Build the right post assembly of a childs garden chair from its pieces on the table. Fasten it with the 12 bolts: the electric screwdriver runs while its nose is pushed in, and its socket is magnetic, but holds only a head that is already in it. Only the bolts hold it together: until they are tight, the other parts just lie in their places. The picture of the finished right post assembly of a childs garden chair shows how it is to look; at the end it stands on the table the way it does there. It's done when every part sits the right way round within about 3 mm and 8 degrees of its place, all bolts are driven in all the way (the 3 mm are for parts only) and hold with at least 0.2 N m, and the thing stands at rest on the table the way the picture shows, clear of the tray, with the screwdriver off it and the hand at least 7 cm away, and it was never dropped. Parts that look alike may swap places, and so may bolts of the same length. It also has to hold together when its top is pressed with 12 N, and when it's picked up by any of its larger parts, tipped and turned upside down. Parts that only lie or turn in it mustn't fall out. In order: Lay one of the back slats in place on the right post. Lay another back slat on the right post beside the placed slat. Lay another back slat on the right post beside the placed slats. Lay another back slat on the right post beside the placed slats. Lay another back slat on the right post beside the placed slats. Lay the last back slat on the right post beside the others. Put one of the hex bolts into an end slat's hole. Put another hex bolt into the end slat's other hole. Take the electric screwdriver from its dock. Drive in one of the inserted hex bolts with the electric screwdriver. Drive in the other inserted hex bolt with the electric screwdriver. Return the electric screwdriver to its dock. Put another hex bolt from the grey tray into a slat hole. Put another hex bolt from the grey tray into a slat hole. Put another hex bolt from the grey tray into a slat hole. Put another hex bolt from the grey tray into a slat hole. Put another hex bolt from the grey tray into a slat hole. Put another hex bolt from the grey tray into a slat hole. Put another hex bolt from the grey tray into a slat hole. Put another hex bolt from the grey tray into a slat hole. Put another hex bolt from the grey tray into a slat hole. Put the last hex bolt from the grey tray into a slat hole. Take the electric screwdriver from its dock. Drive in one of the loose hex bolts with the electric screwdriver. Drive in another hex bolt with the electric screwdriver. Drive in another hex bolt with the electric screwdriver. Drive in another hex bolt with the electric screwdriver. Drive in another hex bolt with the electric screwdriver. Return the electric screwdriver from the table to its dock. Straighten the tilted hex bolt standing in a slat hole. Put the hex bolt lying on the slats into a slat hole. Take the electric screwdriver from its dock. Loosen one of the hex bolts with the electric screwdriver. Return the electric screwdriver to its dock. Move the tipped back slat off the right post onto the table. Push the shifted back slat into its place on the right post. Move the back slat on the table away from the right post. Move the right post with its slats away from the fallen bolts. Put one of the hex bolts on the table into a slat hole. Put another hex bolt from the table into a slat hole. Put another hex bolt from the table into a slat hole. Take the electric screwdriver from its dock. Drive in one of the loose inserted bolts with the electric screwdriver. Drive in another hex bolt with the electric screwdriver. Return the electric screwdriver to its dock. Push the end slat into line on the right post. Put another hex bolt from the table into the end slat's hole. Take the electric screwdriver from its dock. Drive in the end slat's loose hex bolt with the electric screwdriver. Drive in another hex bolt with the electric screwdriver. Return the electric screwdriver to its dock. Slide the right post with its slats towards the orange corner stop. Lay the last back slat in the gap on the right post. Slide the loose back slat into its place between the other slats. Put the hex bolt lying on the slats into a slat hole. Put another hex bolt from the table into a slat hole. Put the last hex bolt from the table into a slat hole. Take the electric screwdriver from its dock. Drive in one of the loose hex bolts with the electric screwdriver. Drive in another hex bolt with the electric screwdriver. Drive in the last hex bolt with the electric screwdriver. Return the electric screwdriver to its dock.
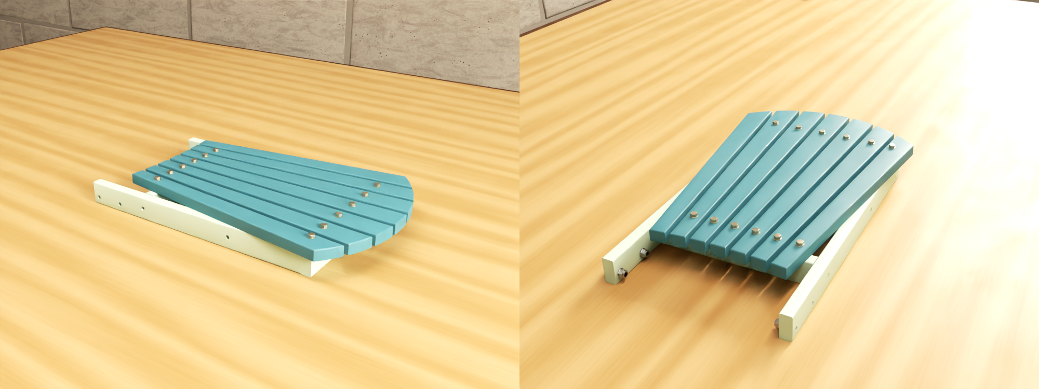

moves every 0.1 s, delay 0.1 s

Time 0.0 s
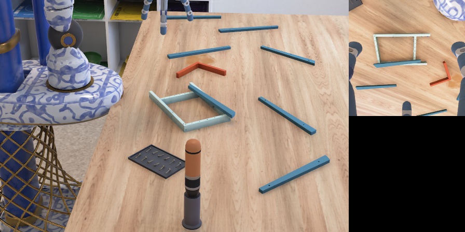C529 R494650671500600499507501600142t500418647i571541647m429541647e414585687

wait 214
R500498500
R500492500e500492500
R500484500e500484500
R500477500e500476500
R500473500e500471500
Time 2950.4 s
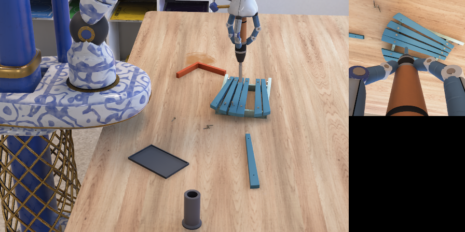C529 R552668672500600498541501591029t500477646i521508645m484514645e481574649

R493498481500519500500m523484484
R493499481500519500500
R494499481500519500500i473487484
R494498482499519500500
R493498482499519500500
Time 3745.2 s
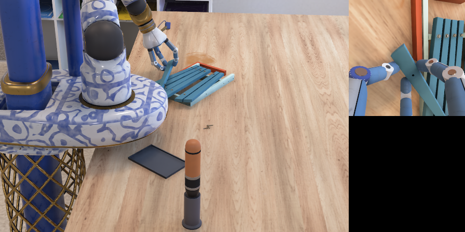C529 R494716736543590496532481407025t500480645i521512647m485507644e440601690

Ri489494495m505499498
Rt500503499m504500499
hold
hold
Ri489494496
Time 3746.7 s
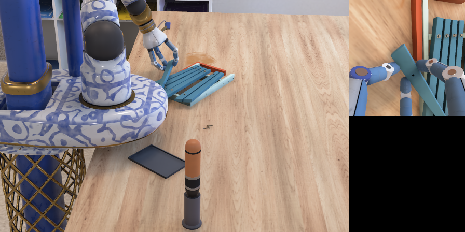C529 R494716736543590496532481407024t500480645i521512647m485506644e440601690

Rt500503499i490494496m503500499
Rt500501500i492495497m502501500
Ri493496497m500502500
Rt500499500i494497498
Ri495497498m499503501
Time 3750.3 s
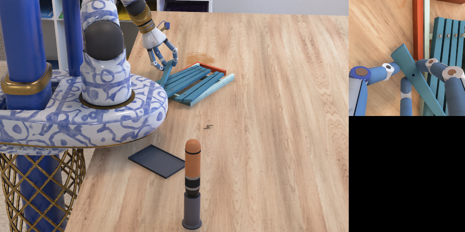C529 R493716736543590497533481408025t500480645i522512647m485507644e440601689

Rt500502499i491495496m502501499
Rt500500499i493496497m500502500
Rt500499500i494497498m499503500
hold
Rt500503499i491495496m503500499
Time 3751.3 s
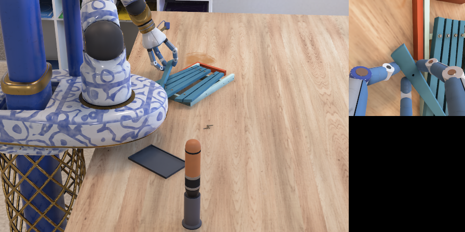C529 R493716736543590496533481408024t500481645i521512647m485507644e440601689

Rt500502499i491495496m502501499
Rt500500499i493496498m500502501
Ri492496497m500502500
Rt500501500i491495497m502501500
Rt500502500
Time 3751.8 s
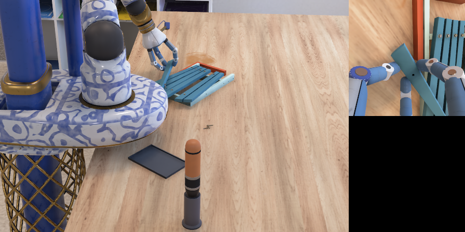C529 R493716736543590496533481408025t500480645i522512647m485506644e440601689

Rt500504499i489494495m505500498
Rm504500499
Rt500502499i491495496m502501499
Rt500501500i492496497m500502500
Rt500499500i493496497
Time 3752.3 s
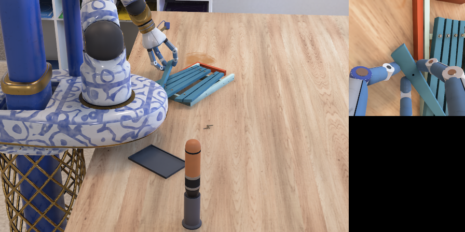C529 R493716736543590497533481408024t500481645i522512647m486506644e440601689

Ri494497498m500503501
hold
Rt500502500i492496497m502501500
Rt500503499i490495496m504500498
hold
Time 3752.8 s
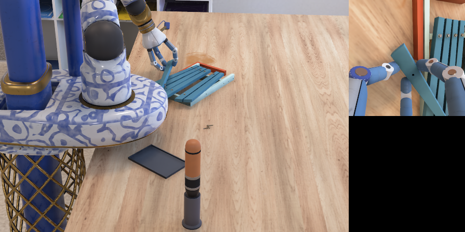C529 R493716736543590496533481408025t500480645i522512647m485507645e440601689

Rt500502499i491495496m502500499
Rt500501500i492496497m501501500
hold
Ri492495497m502501500
hold
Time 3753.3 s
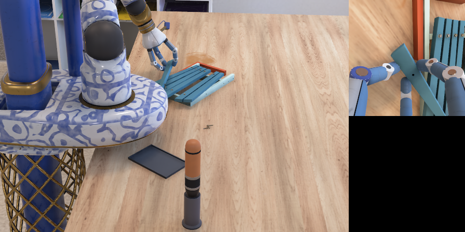C529 R493716736543590497533481408025t500480645i522512647m485507644e440601689

Rt500501500i493496498m501501500
Rt500500499m500502500
Rt500499500i494497498
Ri495498498m499502501
Rt500501500i494497497m501501500
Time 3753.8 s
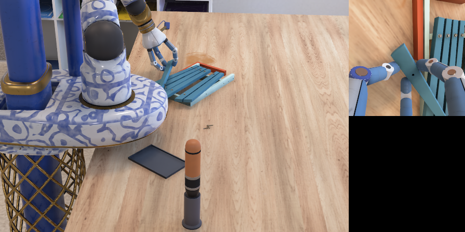C529 R493716736543590497533481408026t500480645i522512647m484507645e440601689

Rt500503499i491495496m503500499
Rm504499498
hold
hold
Ri491495496
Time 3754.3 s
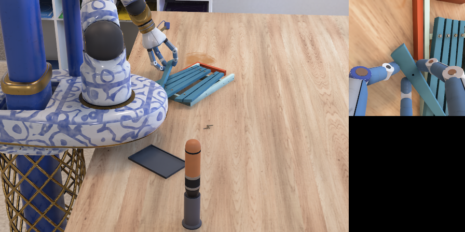C529 R493716736543590497533481408025t500480645i522512647m484507644e440601689

Rt500503499i490495496
Rm504499499
hold
hold
Rm503500499
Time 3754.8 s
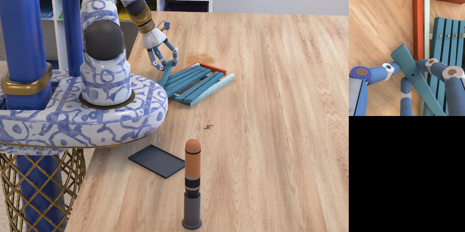C529 R493716736543590497533481408025t500480645i522512647m485507644e440601689

Rt500502499i491495497
Rm502501499
Rt500501499i492496497
Rt500501500
R499500500500499500500t500502499m503500499
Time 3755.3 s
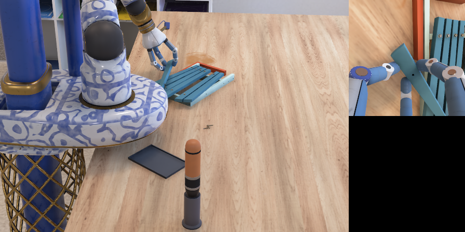C529 R493716736543590497533481408025t500480645i522512647m485507644e440601689

Rt500504498i489494495m505499498
R498500500
Rt500503499
R498499500500499500500t500504499i488493495m506499498e503498499
R499499500t500505498i487493494m506498497
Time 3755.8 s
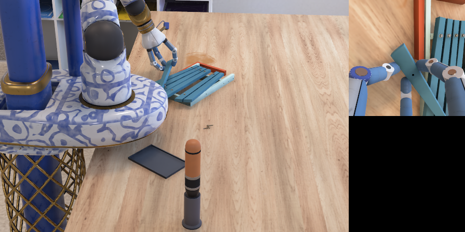C529 R493716736543590497534480408024t500480645i522512647m485507644e439600689

Rt500505498
Rt500504498i488494495m505499498
Rt500503499i489494496m504500499
hold
hold
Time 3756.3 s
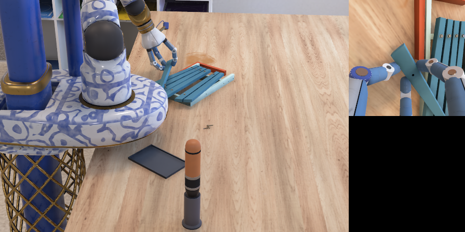C529 R493716736543590497535480408024t500481645i522512647m486506644e440600689

Ri490494496m503501499
Rt500502499
Ri491495497m502501500
Rt500501500m501502500
Ri492495497
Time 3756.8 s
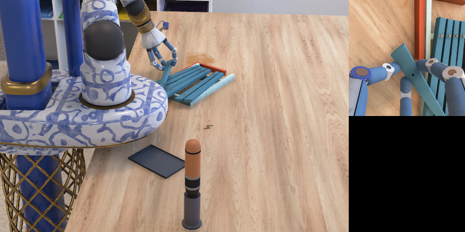C529 R493716736543590497535480408024t500481645i522512647m486506644e440600689

hold
Rt500501500i492496497m501502500
Ri493496498m500502501
Rt500499500i494497498m500502501
Ri495497498m499503501
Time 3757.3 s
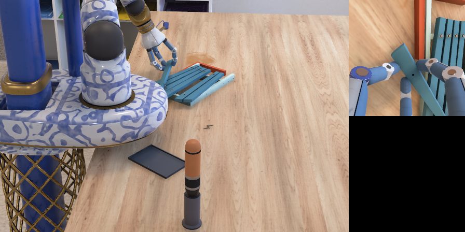C529 R493716736543590497535480408025t500480646i522512647m485507644e440600689

Rt500499500m499503501
Rt500499500i496498498
Rt500501500i494497498m501501500
Rt500502499i493496497m503500499
Rt500503499i491495496m505499498
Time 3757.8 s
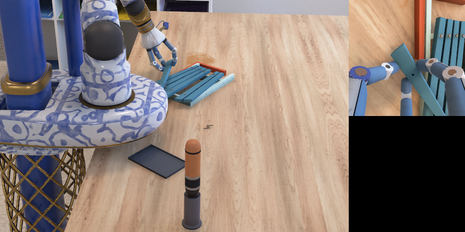C529 R493716736543590497535480408027t500479646i522512647m483508645e440600689

Rm504499498
hold
Rt500503499
Ri491495497
Rm504499499
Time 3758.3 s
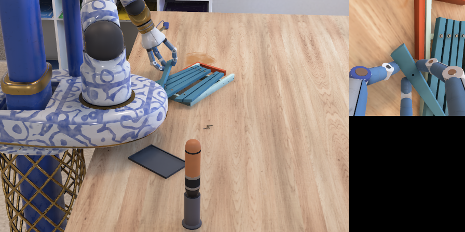C529 R493716736543590497535480408026t500480645i522512647m484508645e440600689

hold
hold
Rt500502499
Ri492495497m502500499
Rt500501499i493496497m501501499
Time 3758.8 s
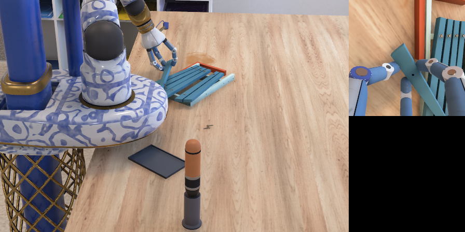C529 R493716736543590497535480408025t500480645i522512647m485507645e440600689

Rt500501500
Ri492496497
Rt500503499i490495496m504499499
Rt500504498i489494495m505499498
Ri490494496
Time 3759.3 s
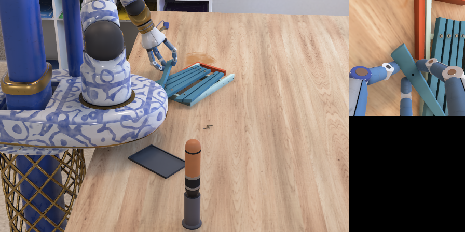C529 R493716736543590497535480408025t500480645i522512647m485507644e440600689

Rt500503499i490495496m503500499
Rm504500499
Ri490494496
hold
Ri491495496m503500499
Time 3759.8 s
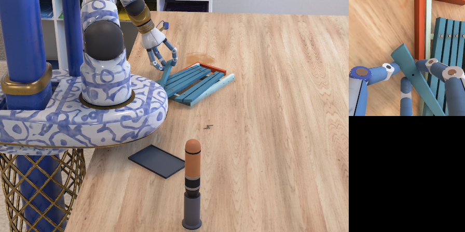C529 R493716736543590497535480408025t500480645i521512647m485507644e440600689

Rt500502499
Ri492495497m502501500
Rt500501500
Ri492496497
Rm502501499
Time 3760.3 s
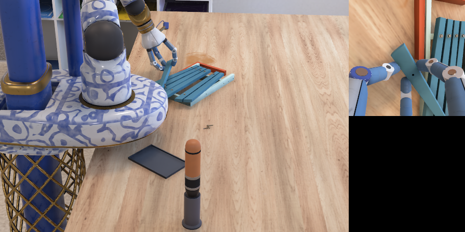C529 R493716736543590497535480408025t500480645i522512647m485507645e440600689

Rm501501499
Rt500500499i494496498m500502500
Ri494497498
hold
Rt500503499i490495496m504499498
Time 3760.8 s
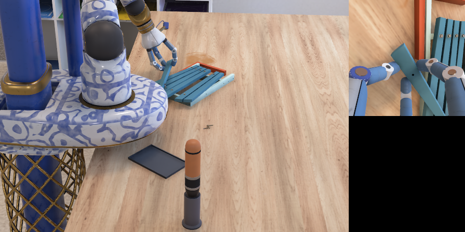C529 R493716736543590497535480408026t500479645i522512647m484507645e440600689

Rt500506498i486492494m508497497
Rt500508497i485491493m509497496
R499500500t500506498i486492494
Rt500504499i487493495m505499498
R498500500500499500500t500503499i489494495m503501499
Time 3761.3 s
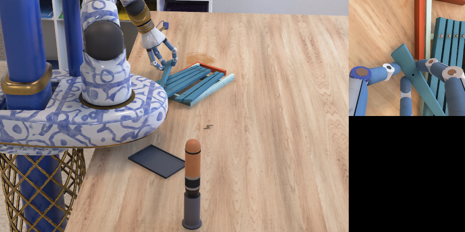C529 R493716736543590497535480408022t500482644i522512647m487505643e440600689

Rt500501500i490495496m502502500
R498499500t500501500i492496497m500502501
Rt500499500i493496497m499503501
R499500500500499500500t500499500i494497498m498503501
Rt500498500i495497498m498504501
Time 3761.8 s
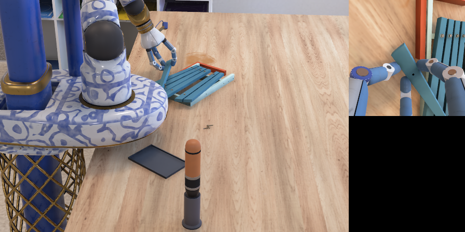C529 R492716736543590498536480409024t500481645i522513647m485506644e440600689

Ri494497498m499503501
Rt500501500i492495497m502500499
Rt500505498i488493495m506498497
Rt500507498i486492494m508496496
Rt500505498i487493494m507497497
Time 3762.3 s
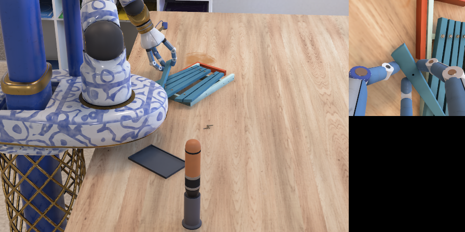C529 R492716736544590498536480409025t500480645i522512647m485507644e440600689

Ri488493495m505499498
Rt500502499i489494495m503500499
Rt500501499i491495496m502501500
Rt500501500i492495497m501502500
Rt500501500
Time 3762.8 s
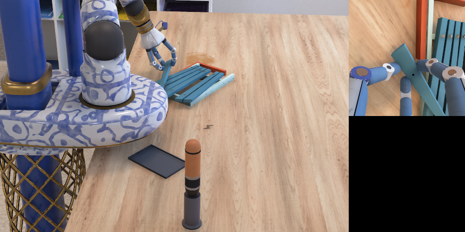C529 R492716736544590498536480409024t500481645i522513647m486506644e440600689

Ri491495497
Ri492495497
Rt500501500m501502500
Rt500500499i493496497m500502501
Rt500499500
